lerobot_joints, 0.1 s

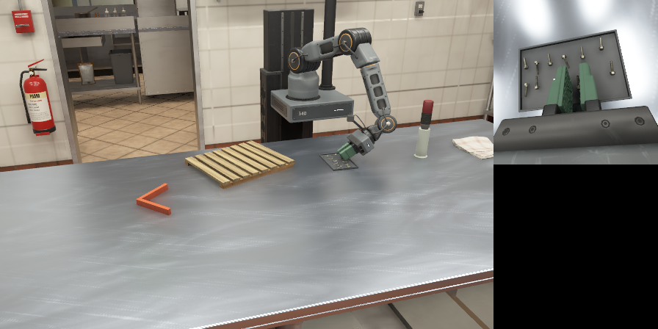R joints -18 63 89 -56 71 -27, 507 -9 26, -5 -84 -54, -100 6 0, 13. Torso joints 496. Base. Camera 1879 -716 638, -89 22 -40, 25 97 -2
{"j1.pos": -18.0, "j2.pos": 63.3, "j3.pos": 89.0, "j4.pos": -56.1, "j5.pos": 71.2, "j6.pos": -27.1, "grip.pos": 13, "t1.pos": 496.0, "forward.pos": 0.0, "left.pos": 0.0, "turn_left.pos": 0.0}

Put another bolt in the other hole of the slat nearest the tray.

{"j1.pos": -18.0, "j2.pos": 63.3, "j3.pos": 89.0, "j4.pos": -56.1, "j5.pos": 71.2, "j6.pos": -27.2, "grip.pos": 2, "t1.pos": 495.9, "forward.pos": 0.0, "left.pos": 0.0, "turn_left.pos": 0.0}
